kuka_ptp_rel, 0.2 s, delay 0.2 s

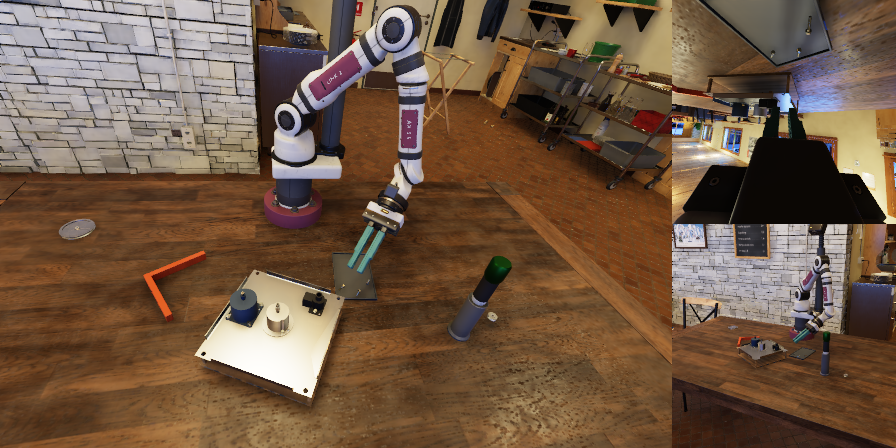R joints -54 39 128 -94 68 -34, 324 109 858, 61 -55 -57, 67 74 -1, 12. Camera 755 -66 1329, -75 20 -62, 17 98 11

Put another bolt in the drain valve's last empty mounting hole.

PTP_REL {A1 -5.88, A2 8.49, A3 -2.99, A4 -1.64, A5 4.21, A6 4.68}
